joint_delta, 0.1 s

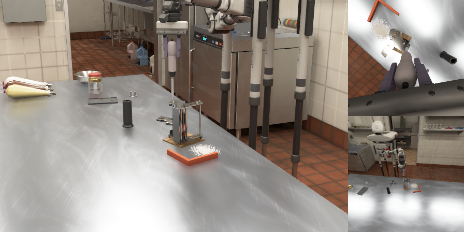R joints -84 104 83 72 83 98 131, 660 456 337, 4 8 -100, 87 -50 0, 35. Torso joints 668. Base. Camera 1284 2101 648, -34 -89 -30, -93 36 -1

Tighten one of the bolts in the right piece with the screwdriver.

R503496503495500499503465 B500500500
